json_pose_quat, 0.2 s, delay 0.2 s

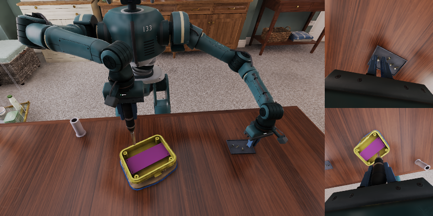R 491 -15 1056, -1 0 -100, 0 -100 0, 30. L 467 508 801, -1 1 -100, 21 -98 -1, 12. Base. Camera 897 64 1462, -73 6 -68, 8 100 0
{"right": {"position": [0.491, -0.015, 1.056], "rotation": [0.001, 1.000, 0.000, -0.003], "gripper": 0.030}, "left": {"position": [0.467, 0.508, 0.801], "rotation": [0.006, -0.995, -0.104, 0.004], "gripper": 0.012}, "base": [0.000, 0.000, 0.000]}

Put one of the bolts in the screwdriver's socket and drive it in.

{"right": {"position": [0.497, -0.007, 1.057], "rotation": [0.000, 1.000, -0.002, 0.001], "gripper": 0.000}, "left": {"position": [0.466, 0.508, 0.801]}}
